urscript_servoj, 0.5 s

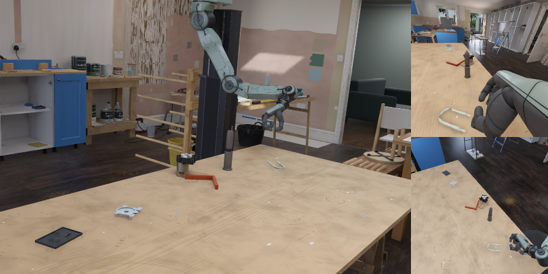R joints -102 26 68 -46 -106 143, 143 570 153, 32 39 -86, 77 -64 0, 4, tips 22 40 129, 24 73 130, 8 52 89, -14 49 80. Torso joints 746. Base. Camera 2166 1680 615, -77 -59 -22, -62 78 7
servoj([-1.7795, 0.4623, 1.1850, -0.7971, -1.8535, 2.5045])
rq_move(246)
set_thumb([0.022, 0.040, 0.129])
set_index([0.024, 0.073, 0.130])
set_middle([0.008, 0.052, 0.089])
set_ring([-0.014, 0.049, 0.080])
set_torso([0.746])
set_base([0.000, 0.000, 0.0000])

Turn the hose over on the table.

rq_move(245)
set_middle([0.007, 0.052, 0.089])
set_torso([0.700])
set_base([0.000, 0.000, 0.0003])
